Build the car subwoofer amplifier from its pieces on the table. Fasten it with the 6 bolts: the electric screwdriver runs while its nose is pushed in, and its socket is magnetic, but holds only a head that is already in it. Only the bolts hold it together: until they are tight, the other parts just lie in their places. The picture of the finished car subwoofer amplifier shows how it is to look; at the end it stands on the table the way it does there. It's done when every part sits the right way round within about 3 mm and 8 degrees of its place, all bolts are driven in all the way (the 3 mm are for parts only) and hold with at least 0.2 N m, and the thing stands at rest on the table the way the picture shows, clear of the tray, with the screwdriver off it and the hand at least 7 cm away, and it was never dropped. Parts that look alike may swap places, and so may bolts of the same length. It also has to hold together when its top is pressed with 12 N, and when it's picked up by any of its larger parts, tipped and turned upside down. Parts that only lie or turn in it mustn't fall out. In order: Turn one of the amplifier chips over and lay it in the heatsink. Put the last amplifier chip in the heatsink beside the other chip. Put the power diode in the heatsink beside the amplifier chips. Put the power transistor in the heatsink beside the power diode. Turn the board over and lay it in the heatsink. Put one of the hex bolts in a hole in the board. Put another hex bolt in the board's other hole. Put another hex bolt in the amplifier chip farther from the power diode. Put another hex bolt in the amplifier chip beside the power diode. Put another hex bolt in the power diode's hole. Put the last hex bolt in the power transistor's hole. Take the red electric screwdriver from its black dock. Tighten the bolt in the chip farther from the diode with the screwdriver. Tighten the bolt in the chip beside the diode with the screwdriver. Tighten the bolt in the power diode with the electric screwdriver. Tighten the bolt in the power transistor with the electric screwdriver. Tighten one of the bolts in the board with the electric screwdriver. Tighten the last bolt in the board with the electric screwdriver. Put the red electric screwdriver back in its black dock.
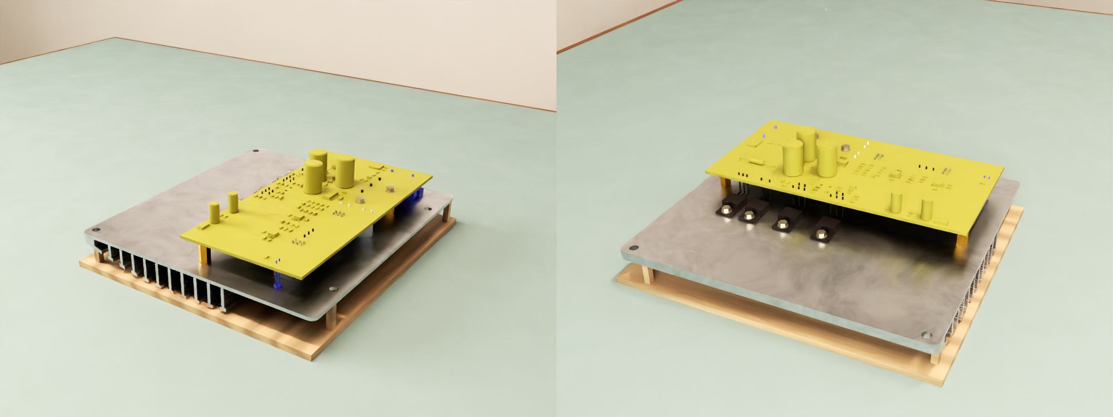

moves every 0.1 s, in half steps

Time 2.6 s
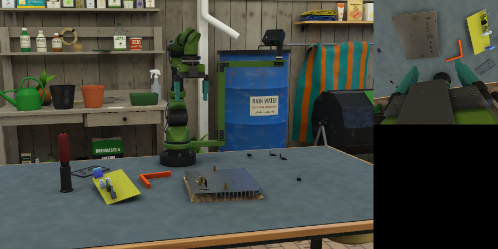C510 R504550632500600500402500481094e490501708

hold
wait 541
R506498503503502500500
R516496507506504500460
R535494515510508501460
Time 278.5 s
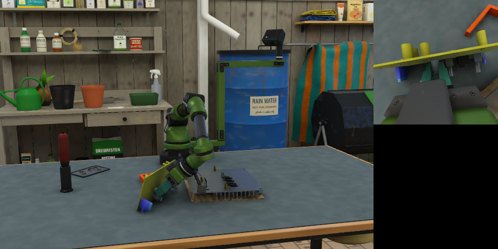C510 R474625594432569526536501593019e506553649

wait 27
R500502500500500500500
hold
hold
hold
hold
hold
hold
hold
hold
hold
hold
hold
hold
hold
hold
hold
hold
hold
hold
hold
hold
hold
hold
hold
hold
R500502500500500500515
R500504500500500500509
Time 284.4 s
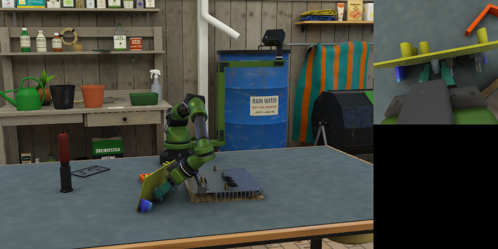C510 R474625593432568526537501593028e506554649

R501496499
R507494499
R514486497
R520478494
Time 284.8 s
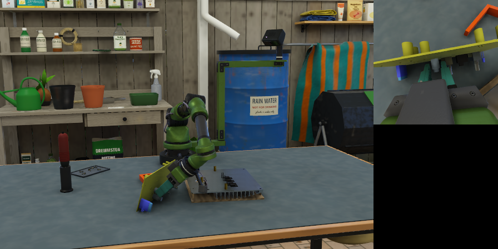C510 R475624593432568526537501593028e507554649

R524466490500500497500
R527456493499500496500
R521444493496500490500
R513436493493500484500
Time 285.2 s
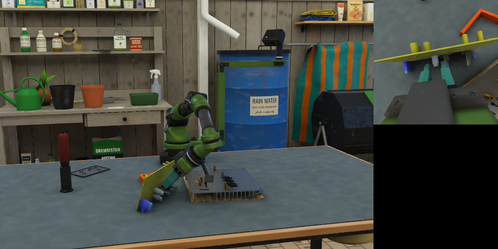C510 R481614591435572525537501593028e508551651

R504430496490500479500
R496426499489498475537
R489430500489498469500
R486440500487498468500
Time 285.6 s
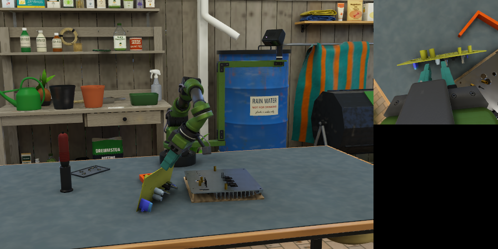C510 R480599591450584518536502593028e502537657

R482452502486500466500
R479460502486500466500
R479468502486498466500
R479476502486498466500e445466530
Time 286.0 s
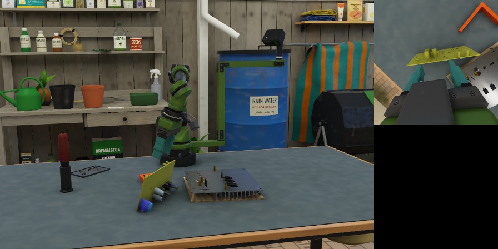C510 R476590591473596508535503593065e491525664

R477482503487498468500
R476486504487498468500
R477490503486498466500
R477494503487500465500
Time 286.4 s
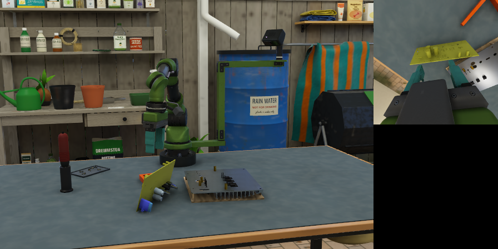C510 R471587592497600497535504594065e480520670

R479498504487500465500
R479502504486498466500
R479506504486498466500
R479508504487498468500
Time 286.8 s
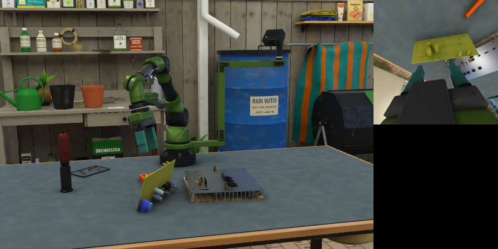C510 R467587593523596487535504594065e471518675

R479512504487498468500
R480516503487500465500
R480520503487500465500
R479524504486498466500
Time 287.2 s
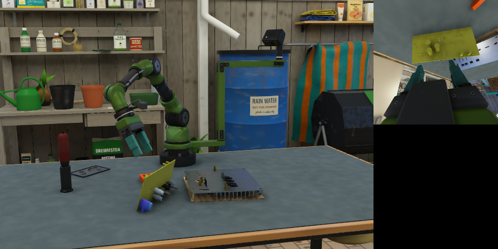C510 R462590593547586478535504594065e460520676

R479530504486498466500
R479532502487498468500
R482538499487498468500e452544489
R483546497487500468500e460550480
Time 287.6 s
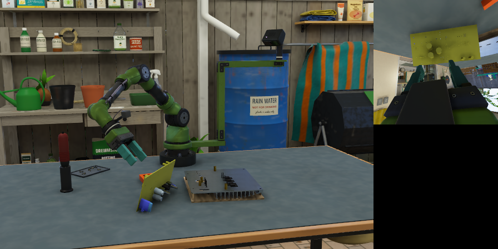C510 R458597594567569471535505594065e449528676

R489552500490500470500e469550478
R500554500490500476500e479546476
R511548497494500483500
R517536494496500490500
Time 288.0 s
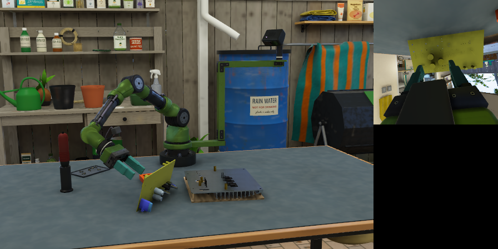C510 R457609593578553467536505593065e444538671

R516524496
R511514497
R508506497
hold
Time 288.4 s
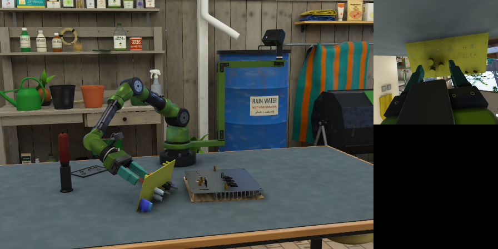C510 R460612593579551467536506593065e443539670

hold
hold
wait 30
R500500500501500499493
R504500499
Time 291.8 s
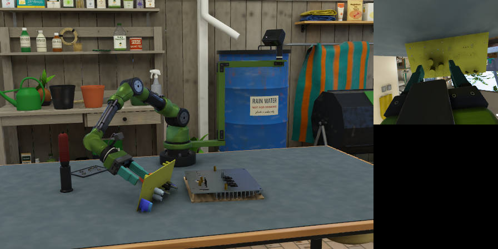C510 R460612593579551467536505593065e444540670

R507502496
R513502493
R518506490
R524508490
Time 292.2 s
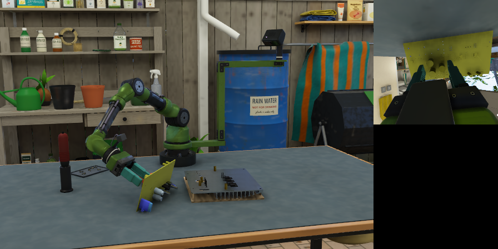C510 R464613591579551467536505593058e445540668

R524508490
R518506493
R514506494
R508504497
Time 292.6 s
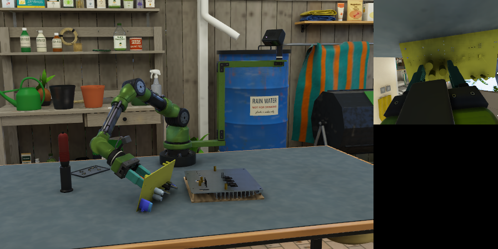C510 R467614589579551467536505593058e446540667

hold
hold
R500500500499500499460
R500500500500500500460
R500500500500500500460
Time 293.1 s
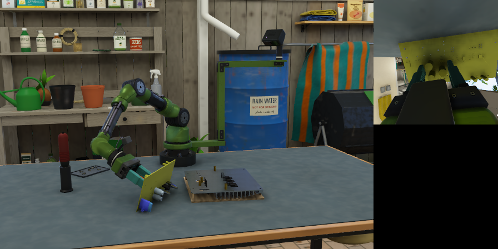C510 R468615589580551467536505593058e446540667

hold
R499500501500500500460
R500500500500500500490
R500500500500500500490
R500494500500500500490
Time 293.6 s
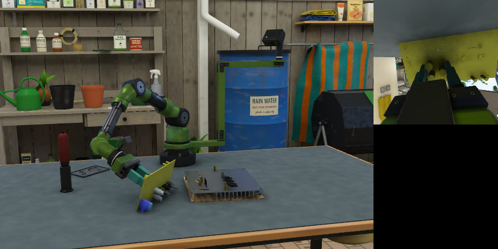C510 R468614589580551467536505593046e446540667

R499488501
R500478500
R499472499
R500474500
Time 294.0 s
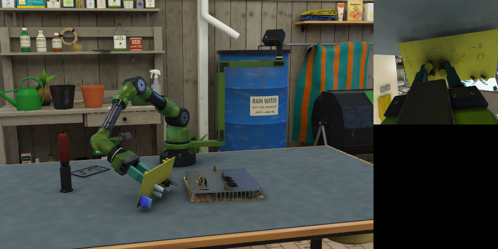C510 R467611589579551467536505593046e447538668

R500480500
R500488500
R500494500
hold
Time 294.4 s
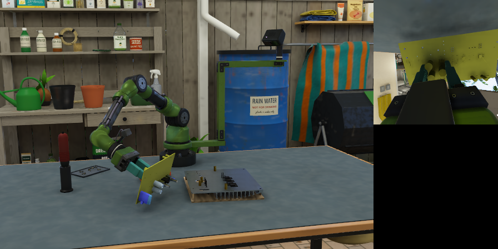C510 R467608589579551467536505593046e447537669

hold
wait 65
R500494500
R501488499
R501478499501498501500
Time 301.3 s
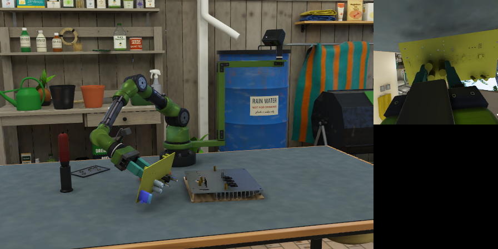C510 R467607589579551467536505593046e448536669

R503468500501498504500
R510462504504496510500
R518462510506492517500
R531462514509490523500
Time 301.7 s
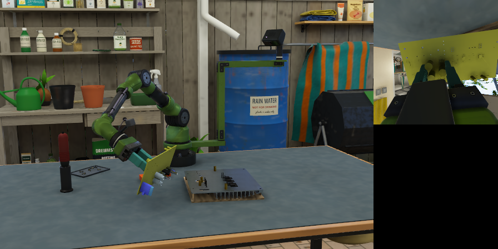C510 R470600590576558471532505595046e453530670

R540468517510490527500
R548476522510488530500
R551484528509486531500
R554490531509486531500
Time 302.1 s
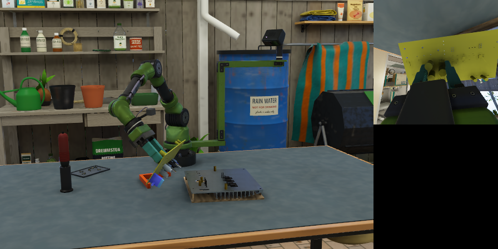C510 R480594595563576482522505597046e465520674

R554494531507488532500
R555494529507488532500
R560494528507488532500
R560498531506488534500
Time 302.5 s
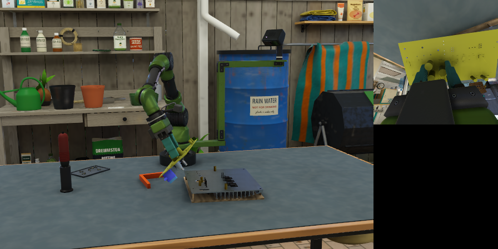C510 R492593601543590491512504599046e477514678

R561500535504486533500
R560500534504486533500
R558500529504488533500
R558500532502488533500
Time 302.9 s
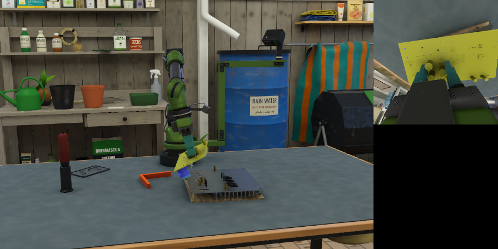C510 R505594609519598497501503600046e488510683

R557502534502488533500
R554506531502488533500
R551508525502488533500
R543516520500488531500
